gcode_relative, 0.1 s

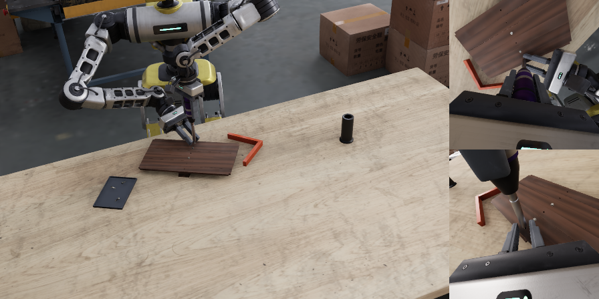R 346 37 35, 67 56 -49, 64 -77 0, 22. L 354 42 148, 0 1 -100, -81 -58 0, 33. Base. Camera 1942 86 1139, -81 3 -59, 9 99 -7

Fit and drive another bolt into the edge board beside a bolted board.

T2 G91 G1 X-0.4 Y0.2 Z-0.9 A0.0 B0.0 C0.0 S15.3
